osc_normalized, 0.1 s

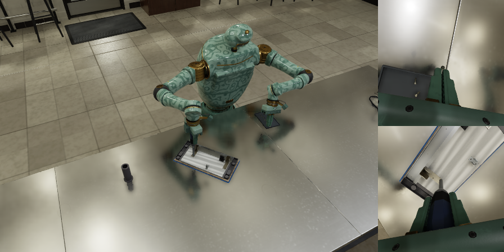R 552 -457 149, 0 0 -100, 100 2 0, 30. L 541 42 47, 32 -23 -92, -2 -97 24, 2. Base. Camera 1472 -873 1192, -67 29 -68, 41 91 -2

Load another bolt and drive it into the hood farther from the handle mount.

[0.000, 0.000, 0.000, 0.000, 0.000, 0.000, 1.00, 0.030, -0.044, 0.005, -0.013, -0.089, -0.208, 1.00, 0.000, 0.000, 0.000]
